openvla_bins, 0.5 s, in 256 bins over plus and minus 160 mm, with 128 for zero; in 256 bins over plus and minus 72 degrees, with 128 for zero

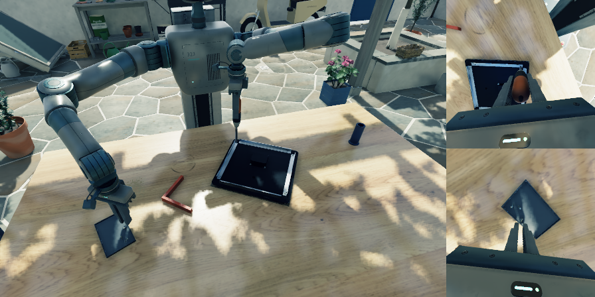R -335 243 823, 3 76 65, -95 -17 24, 11. L 57 -153 1036, 3 77 64, 16 -64 75, 36. Base. Camera 743, -3 -76 -64

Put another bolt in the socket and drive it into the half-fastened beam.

125 138 122 128 128 128 23 126 129 131 128 128 128 0 128 128 128
